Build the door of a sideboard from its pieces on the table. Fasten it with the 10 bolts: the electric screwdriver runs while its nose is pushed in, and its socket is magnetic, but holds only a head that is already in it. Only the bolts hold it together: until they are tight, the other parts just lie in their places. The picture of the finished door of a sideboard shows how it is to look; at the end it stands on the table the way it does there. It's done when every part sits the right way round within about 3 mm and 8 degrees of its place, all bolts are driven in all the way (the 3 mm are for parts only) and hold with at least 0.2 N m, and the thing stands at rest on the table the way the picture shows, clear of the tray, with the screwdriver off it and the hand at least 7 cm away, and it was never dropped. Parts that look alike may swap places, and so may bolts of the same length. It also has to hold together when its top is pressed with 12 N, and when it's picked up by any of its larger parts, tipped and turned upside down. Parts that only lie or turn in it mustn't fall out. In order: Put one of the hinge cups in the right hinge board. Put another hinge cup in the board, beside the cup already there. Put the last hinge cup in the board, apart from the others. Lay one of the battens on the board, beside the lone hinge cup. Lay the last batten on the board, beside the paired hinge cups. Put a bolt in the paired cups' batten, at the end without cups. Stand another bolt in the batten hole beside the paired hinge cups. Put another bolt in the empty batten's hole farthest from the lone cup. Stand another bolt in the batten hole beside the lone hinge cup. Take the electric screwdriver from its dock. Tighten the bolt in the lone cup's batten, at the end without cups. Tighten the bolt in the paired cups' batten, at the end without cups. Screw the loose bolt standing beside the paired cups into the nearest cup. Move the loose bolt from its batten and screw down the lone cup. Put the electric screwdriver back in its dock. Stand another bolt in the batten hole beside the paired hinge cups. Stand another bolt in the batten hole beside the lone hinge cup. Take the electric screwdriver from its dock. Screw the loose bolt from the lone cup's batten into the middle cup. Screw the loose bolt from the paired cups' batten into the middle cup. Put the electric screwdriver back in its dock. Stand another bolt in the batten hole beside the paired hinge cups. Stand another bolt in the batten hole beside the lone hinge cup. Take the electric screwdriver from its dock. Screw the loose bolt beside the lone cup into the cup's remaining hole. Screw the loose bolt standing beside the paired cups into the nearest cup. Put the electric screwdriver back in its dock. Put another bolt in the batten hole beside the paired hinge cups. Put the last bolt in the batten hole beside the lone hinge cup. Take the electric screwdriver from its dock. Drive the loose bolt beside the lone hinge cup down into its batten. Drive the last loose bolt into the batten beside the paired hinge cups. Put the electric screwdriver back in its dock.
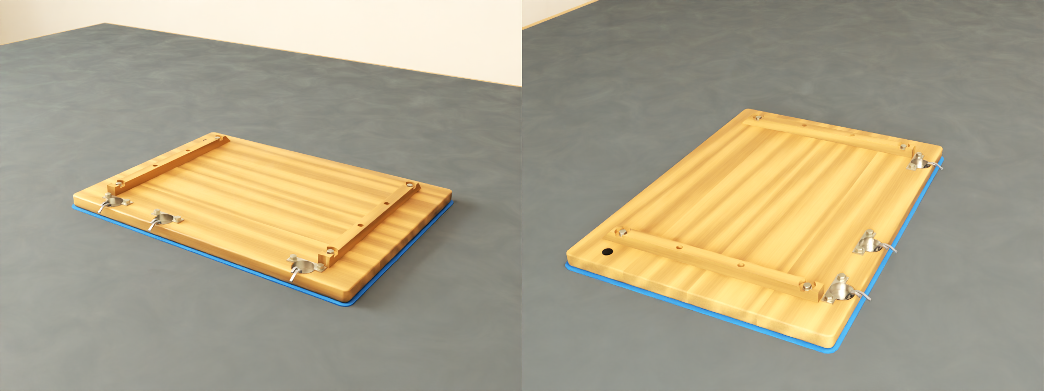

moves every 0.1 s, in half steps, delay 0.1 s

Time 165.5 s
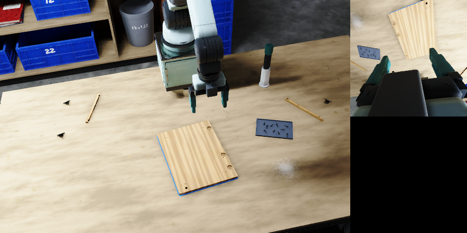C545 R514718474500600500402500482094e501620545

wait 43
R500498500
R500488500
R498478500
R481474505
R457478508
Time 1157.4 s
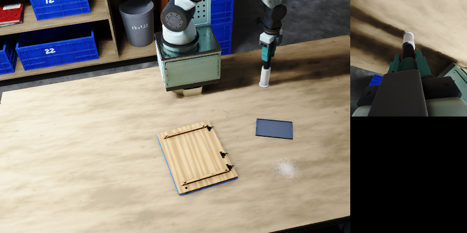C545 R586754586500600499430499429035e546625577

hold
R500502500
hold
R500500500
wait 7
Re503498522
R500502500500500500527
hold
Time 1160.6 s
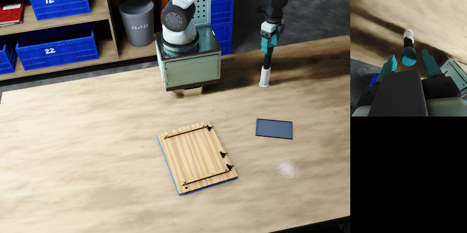C545 R586739585500600499430500429062e536619580

R498448500
R498456500
R500470500
R500480500
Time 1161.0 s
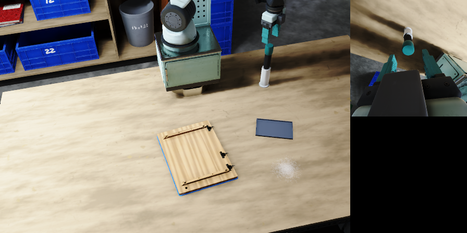C545 R586729585500600499430500429062e528614582

R500490500
hold
hold
hold
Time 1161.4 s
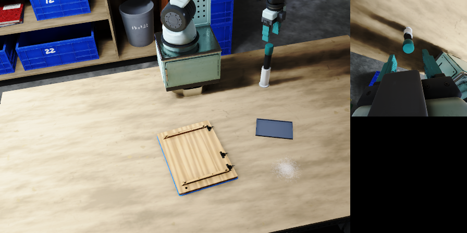C545 R586727585500600500430500429062e526613582

hold
hold
hold
hold
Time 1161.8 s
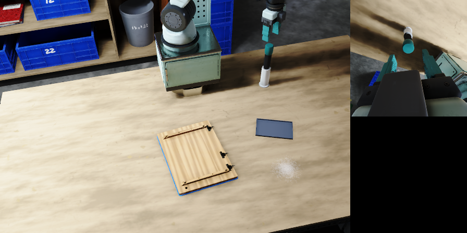C545 R586727585500600499430500429062e526613582

hold
hold
hold
hold
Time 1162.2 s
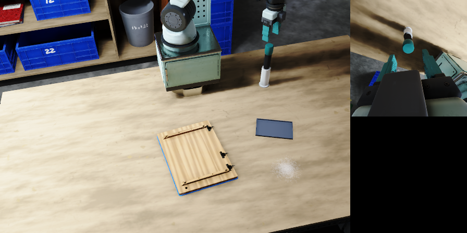C545 R586727585500600499430500429062e526613582

done
